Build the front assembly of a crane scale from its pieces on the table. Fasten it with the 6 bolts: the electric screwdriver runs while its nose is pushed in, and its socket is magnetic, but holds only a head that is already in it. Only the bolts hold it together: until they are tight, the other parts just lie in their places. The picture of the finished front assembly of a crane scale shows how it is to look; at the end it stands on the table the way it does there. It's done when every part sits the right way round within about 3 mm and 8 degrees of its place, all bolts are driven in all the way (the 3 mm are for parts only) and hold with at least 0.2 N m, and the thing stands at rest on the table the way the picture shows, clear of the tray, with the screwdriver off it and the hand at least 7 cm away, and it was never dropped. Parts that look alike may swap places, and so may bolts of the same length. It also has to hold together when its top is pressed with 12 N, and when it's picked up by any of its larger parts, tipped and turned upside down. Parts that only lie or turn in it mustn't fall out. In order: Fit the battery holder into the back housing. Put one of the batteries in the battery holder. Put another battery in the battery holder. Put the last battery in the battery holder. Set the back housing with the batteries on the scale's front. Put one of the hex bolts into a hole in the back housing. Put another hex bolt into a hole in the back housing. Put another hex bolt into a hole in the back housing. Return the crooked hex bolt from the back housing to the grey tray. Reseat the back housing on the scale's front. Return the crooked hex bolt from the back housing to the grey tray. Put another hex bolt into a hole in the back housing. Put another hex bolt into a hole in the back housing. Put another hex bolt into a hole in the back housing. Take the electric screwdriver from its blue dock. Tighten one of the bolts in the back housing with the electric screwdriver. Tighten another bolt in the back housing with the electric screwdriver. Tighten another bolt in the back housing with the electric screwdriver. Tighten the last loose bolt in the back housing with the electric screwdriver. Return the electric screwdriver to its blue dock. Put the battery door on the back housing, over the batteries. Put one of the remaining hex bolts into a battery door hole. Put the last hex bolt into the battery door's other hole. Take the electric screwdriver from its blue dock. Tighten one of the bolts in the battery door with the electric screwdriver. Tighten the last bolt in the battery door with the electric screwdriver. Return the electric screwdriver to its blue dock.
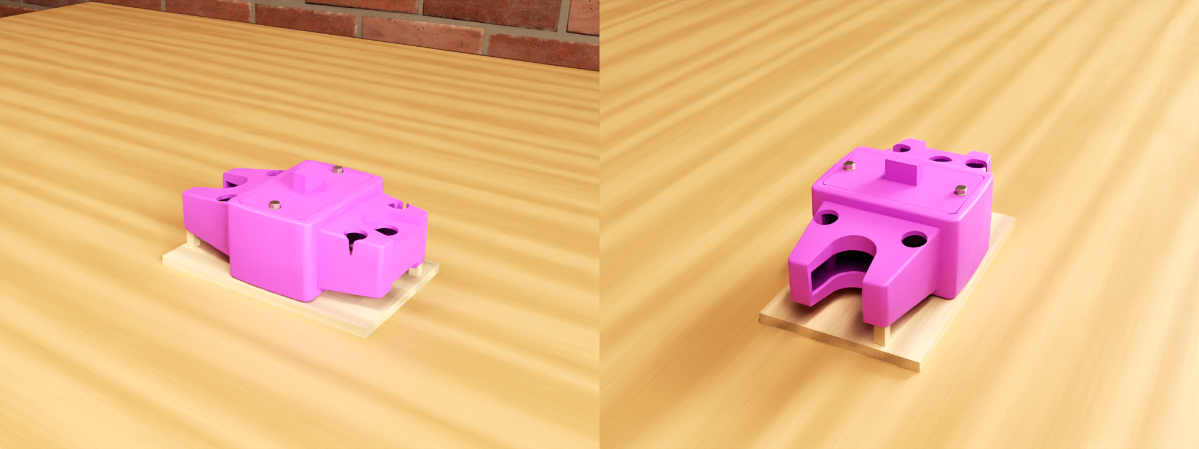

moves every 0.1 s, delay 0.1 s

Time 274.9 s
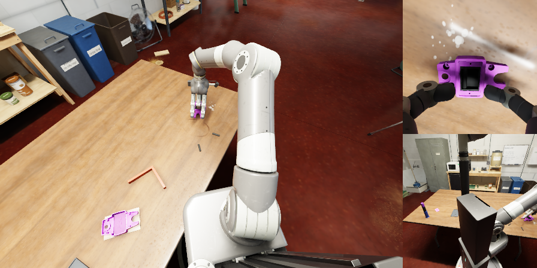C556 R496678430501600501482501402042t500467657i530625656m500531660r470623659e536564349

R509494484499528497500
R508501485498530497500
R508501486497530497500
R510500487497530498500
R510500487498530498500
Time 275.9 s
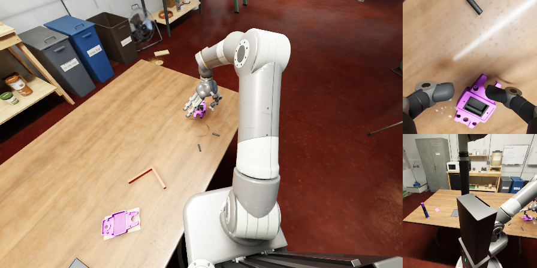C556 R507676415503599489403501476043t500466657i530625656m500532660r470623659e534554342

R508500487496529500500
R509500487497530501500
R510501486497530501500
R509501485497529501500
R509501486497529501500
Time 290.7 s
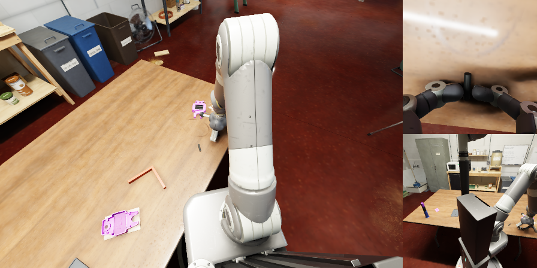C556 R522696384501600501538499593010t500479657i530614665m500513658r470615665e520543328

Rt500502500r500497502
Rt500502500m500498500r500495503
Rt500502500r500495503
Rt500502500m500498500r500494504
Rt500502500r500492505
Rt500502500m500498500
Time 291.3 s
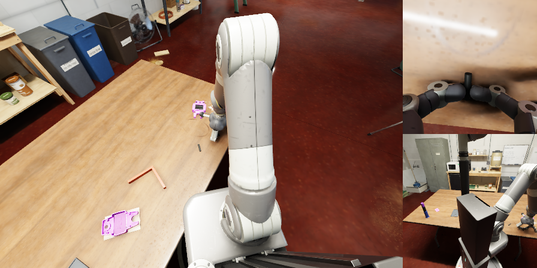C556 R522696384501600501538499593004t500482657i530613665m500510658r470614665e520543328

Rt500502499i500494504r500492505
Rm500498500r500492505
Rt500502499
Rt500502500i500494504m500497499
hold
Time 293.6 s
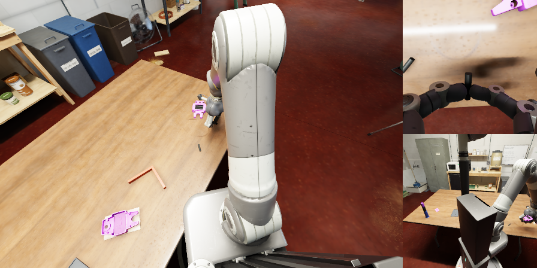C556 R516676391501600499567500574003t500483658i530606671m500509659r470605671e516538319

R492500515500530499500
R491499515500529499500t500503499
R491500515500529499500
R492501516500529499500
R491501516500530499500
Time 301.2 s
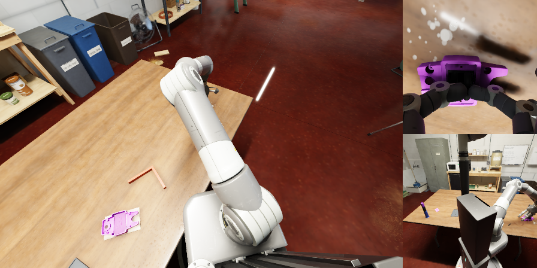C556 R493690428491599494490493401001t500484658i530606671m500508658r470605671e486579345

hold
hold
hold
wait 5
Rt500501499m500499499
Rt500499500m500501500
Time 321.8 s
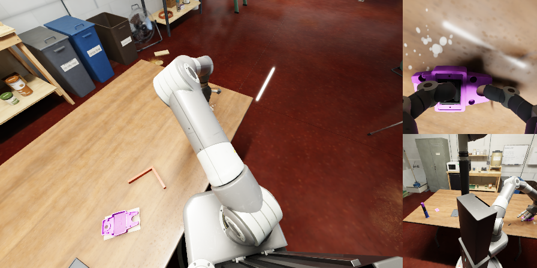C556 R499688422499600495490495401038t500468658i530622659m500530660r470624657e483574340

R504505495
R502505498499500500500
R499504500
hold
R498502500
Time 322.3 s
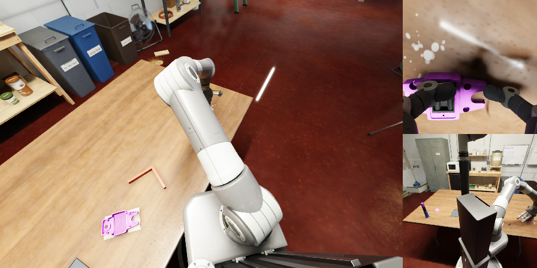C556 R500690420499600493490493401038t500468658i530622659m500530660r470624657e483574340

hold
R498501500
R498500500
R498500501
R498499501
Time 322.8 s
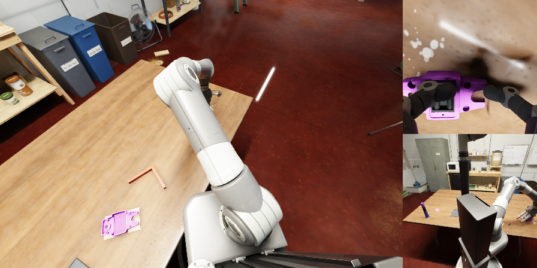C556 R498690421499600493490493401038t500468658i530622659m500530660r470624657e483575340

R499496501
R499492501
R496492507502500500500
R492494514503500500500
R490497517503500499500
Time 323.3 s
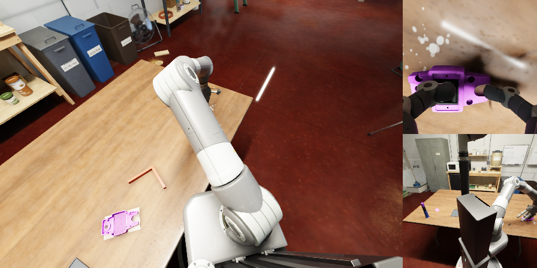C556 R496687424499600495490495401038t500468658i530622659m500530660r470624657e483575340

R491499517504500499500
R493500513
R495499509502500500500
R498500505
hold
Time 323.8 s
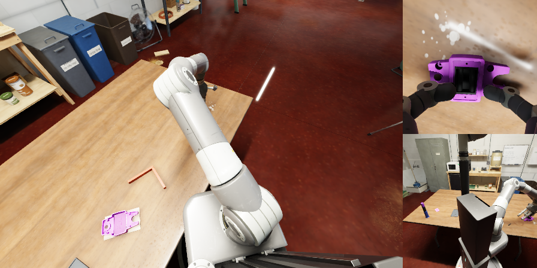C556 R493687430500600500490500401038t500468658i530622659m500530660r470624657e482578342

R500500500
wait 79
R500499500
R500492496
R500483490t500498500m500502500
R499476480500498499500t500497500m500503500
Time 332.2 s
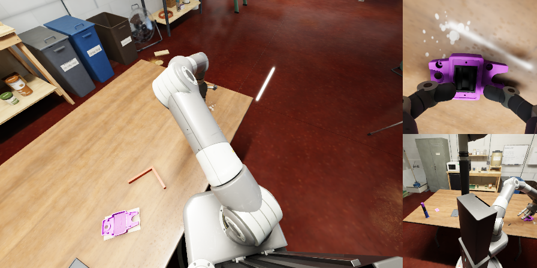C556 R493685429500600500490500401038t500468658i530622659m500530660r470624657e482577340

R498473471500496498500
R497480461500492496500
R496492454499489494500
R495499453499488492500
R495501454500487492500
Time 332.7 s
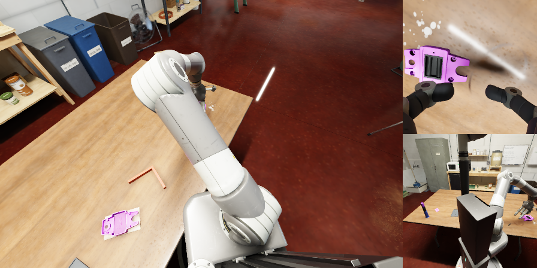C556 R492676407508600501506501400044t500466658i530622659m500533660r470624657e476559320

R496500453500487492500
R497500453500487492500
R496501453501487492500e495482459
R495501452501487492500
R496500452502487492500
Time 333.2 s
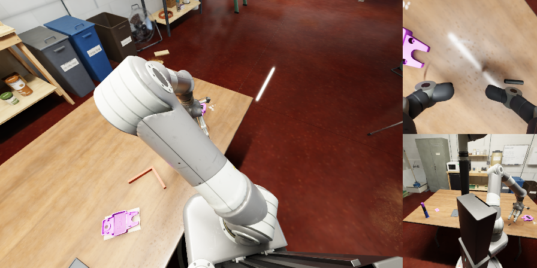C556 R490676380520598508532501405044t500465658i530622659m500533660r470624657e472548297

R497500453502488492500
R497506455502489493500e491498455
R497514459502490494500e483507458
R497520469501493496500e479514470
R498524482500497498500
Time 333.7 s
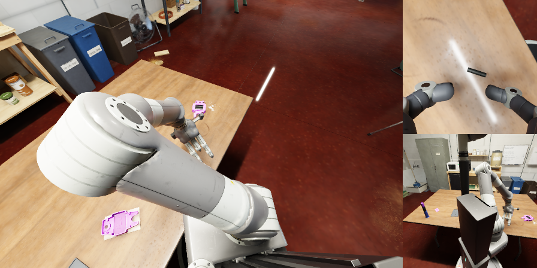C556 R489681358528594517550501413044t500465658i530622659m500533660r470624657e467548275

R500521491
R500514495
R500506497
R500502499
hold
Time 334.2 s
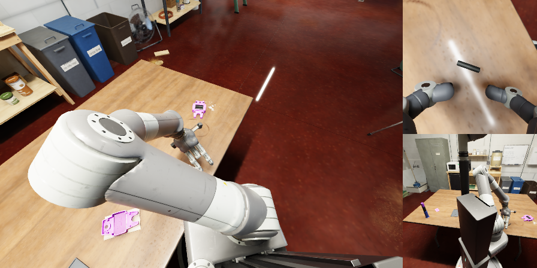C556 R489688355529594517550500414044t500465658i530622659m500533660r470624657e463551275

hold
hold
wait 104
R501500500500498500500t500507501i500503497m500495500
R502501500499493502500m500489500
R503501501498487503500t500506500m500494500
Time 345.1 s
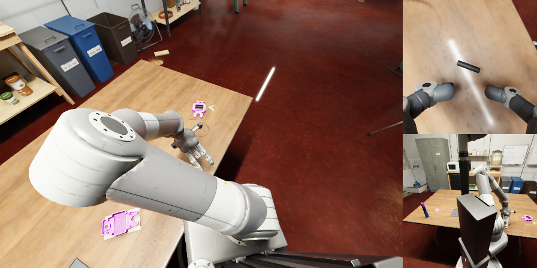C556 R490688355527595518555500416035t500470658i530622660m500528660r470624657e466549276

R505502502497481504500t500504500i500503497m500495500
R506503502496476505500m500497500
R507503503495474505500t500502500
R507503504494474505500t500503500e538483531
R506502504493474504500t500501499i500503497m500497499r500499501e530489526
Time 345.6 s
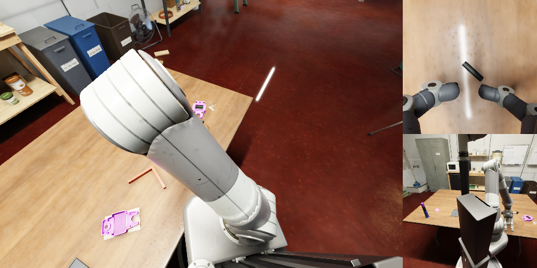C556 R492690356512598518583500445026t500473658i530621660m500522660r470624657e480540288

R505502504493474503500t500501498i500499500m500495498r500494505e525493523
R506503504493474503500t500501498i500497502r500493506
R506503503493474503500t500502500i500503497m500502500r500502498
R506503503493474502500t500501501i500506495m500503501
R505503504493475500500e510503518
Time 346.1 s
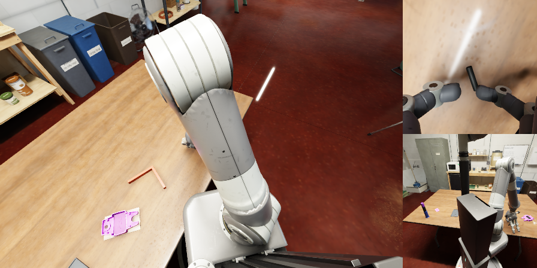C556 R496692358500600507600501497021t500476657i530616664m500520659r470623658e497536304

R504503503494479500500i500505496
R503504502495485500500t500501500i500507494
R502507501497491500500i500505496m500500501
R500509501499496500500i500504496
R500508501t500501500m500499500
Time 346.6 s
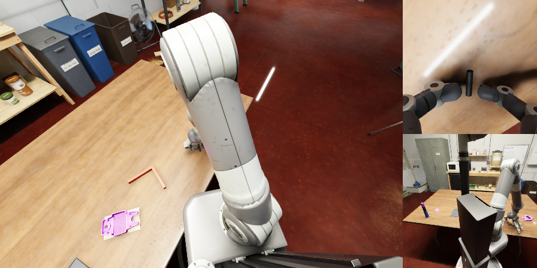C556 R498695359499600499597501523021t500477658i530623658m500521660r470624657e498539311

R500505500500499500500t500505500m500495500
R500502500m500495500
Rt500504500m500495500
R501500500t500503500m500495500
Rt500503500m500495500
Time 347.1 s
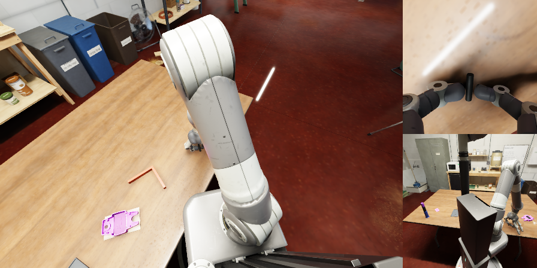C556 R497696359499600499597501524011t500481658i530625657m500516660r470624657e497540313

Rt500504500m500495500
Rt500504500m500495500
Rt500499500m500499500
Rt500500499i500498502m500497498r500498502
Rt500501498i500493506m500496497r500495505
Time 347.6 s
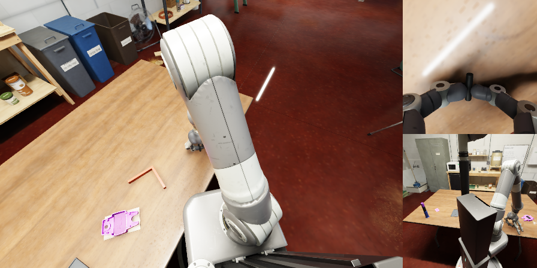C556 R498696359499600499597501524005t500483658i530625657m500511661r470624657e498540312

Rt500503498i500493506m500495497r500493506
Ri500492506m500496498r500492506
Ri500492506r500492506
Ri500492506m500497499r500492506
Ri500492506r500492506
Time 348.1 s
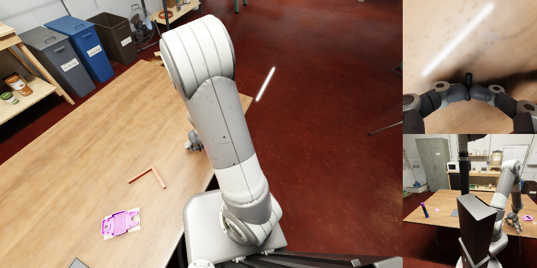C556 R498696359500600500597500524002t500484657i530617664m500510660r470617663e497540312

Ri500492505r500492506
R498501499499500501500i500492505r500492505
Ri500492505r500493505
R498502499
Rr500493505
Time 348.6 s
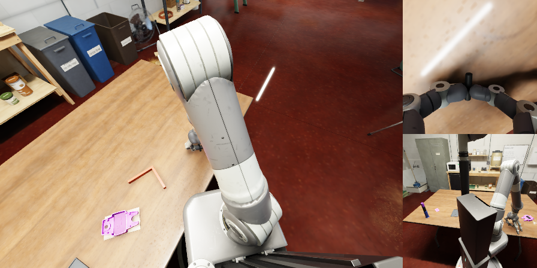C556 R498696360501600500597499524002t500484657i530614665m500510660r470614665e496540312

R498499500r500494504
R498490502i500493505
R498479506i500493504
R500468510i500496503r500496502
R500464515500498501500
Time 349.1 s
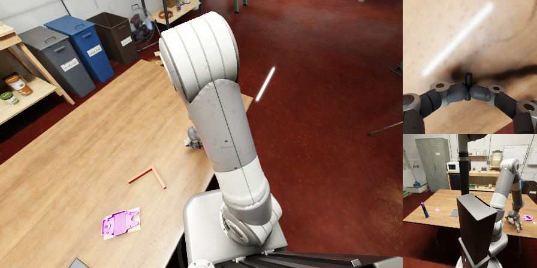C556 R498687362500600499597500524002t500484657i530606670m500510660r470608670e500536307

R500466524499492500500t500503499r500497501
R500474532498486499500
R499486540498481499500
R498496544498477499500
R499500545499475499500
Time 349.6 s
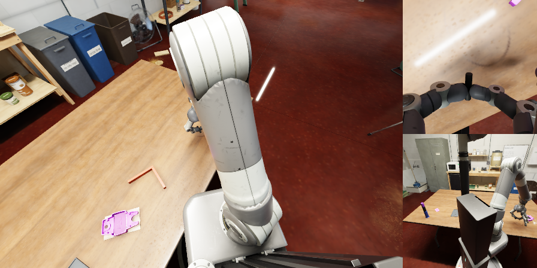C556 R497676381501600497586501551002t500484658i530606671m500510660r470605671e501538312

R500500545499475500500
R500500545499475500500
R500501545500475499500
R499501544500475499500
R499500544500475499500
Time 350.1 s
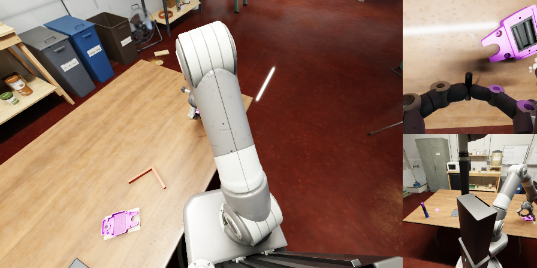C556 R497676407505600496552501586002t500484658i530605671m500510660r470605671e502549329

R500501544500476499500
R500503543500477499500
R500507540500480499500
R500513533501484499500
R500519522501491499500
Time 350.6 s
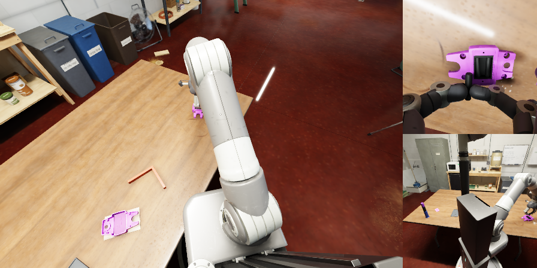C556 R497679430508600497513502599002t500484658i530605671m500510660r470605671e503564344

R500520513501497500500
R500516507
R500509503
R499504501
hold
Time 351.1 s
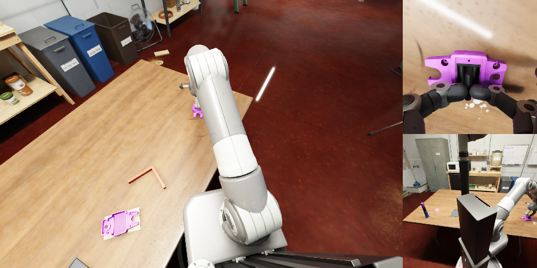C556 R497686434509600498510501599002t500484658i530605671m500510660r470605671e503570348

hold
hold
hold
hold
hold
hold
hold
hold
hold
hold
hold
hold
Rm500496498
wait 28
R500503500
R501507499
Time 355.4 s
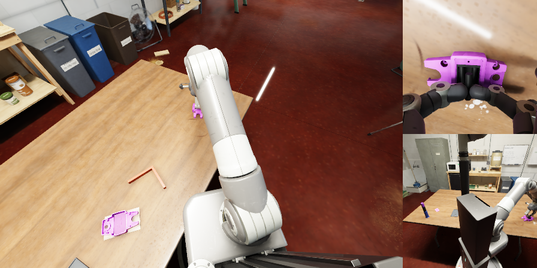C556 R497687434508600498510501599002t500484658i530605671m500510660r470605671e503570348

R501508500
R500505500
R500503499
R500504499
R499503500
